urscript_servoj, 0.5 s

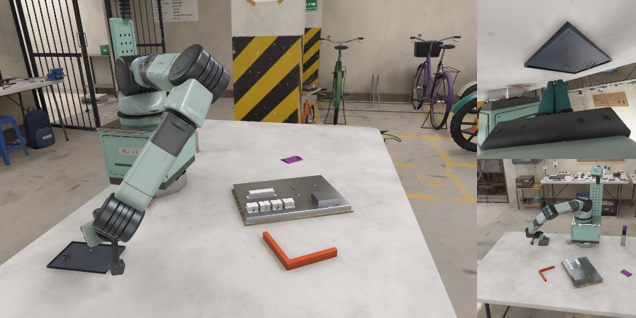R joints 36 81 -44 95 21 66 130, 42 -367 810, -65 48 -59, -58 -81 -1, 6. Camera 550 -932 1271, -25 89 -37, 97 26 -2
servoj([0.6209, 1.4087, -0.7670, 1.6624, 0.3626, 1.1538, 2.2752])
rq_move(238)

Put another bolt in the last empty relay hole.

servoj([0.3776, 1.1687, -0.7833, 1.9427, 0.3110, 0.9119, 2.1548])
rq_move(241)
